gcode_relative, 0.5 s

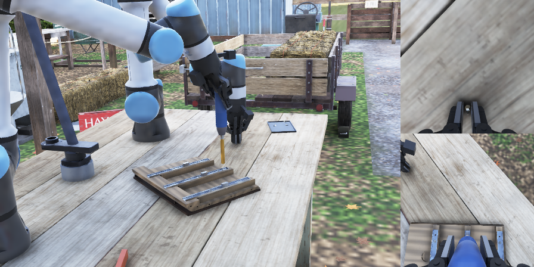R 461 64 243, 25 34 -91, 81 -59 0, 32. L 414 394 28, 0 0 -100, -67 -74 0, 10. Camera 804 -1100 524, -32 90 -30, 95 32 -5

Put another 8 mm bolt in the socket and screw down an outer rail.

T1 G91 G1 X0.0 Y0.0 Z0.0 A0.0 B0.0 C0.0 S0.0
T2 G91 G1 X-0.2 Y0.5 Z-1.6 A0.0 B0.0 C-0.5 S7.0
